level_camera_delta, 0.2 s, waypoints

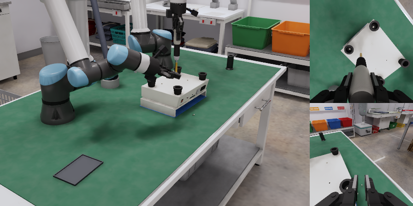R 84 489 1316, 81 43 40, 43 2 -90, 13. L 109 388 1586, 0 100 -1, 19 -1 -98, 34. Camera 704, 0 43 90, 100 -1 0

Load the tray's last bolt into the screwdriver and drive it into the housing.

R514513504499501518499 L496506499500500500490
